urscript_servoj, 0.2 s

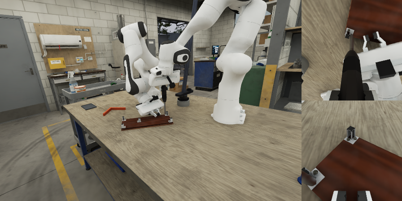R joints 18 30 26 142 129 40 0, 324 24 790, 0 83 -55, 100 0 0, 14. L joints 46 -18 8 163 31 31 -82, 272 47 957, -10 -24 -96, 94 -34 -1, 28. Camera 923 667 1168, -62 -72 -30, -74 67 -7
servoj([0.3069, 0.5189, 0.4562, 2.4824, 2.2600, 0.6989, -0.0034]) # right
rq_move(211) # right
servoj([0.8111, -0.3193, 0.1462, 2.8392, 0.5446, 0.5416, -1.4252]) # left
rq_move(165) # left

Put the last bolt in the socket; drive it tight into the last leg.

servoj([0.3103, 0.5292, 0.4530, 2.4785, 2.2636, 0.6948, -0.0095]) # right
servoj([0.8126, -0.3166, 0.1459, 2.8406, 0.5472, 0.5376, -1.4276]) # left
rq_move(255) # left
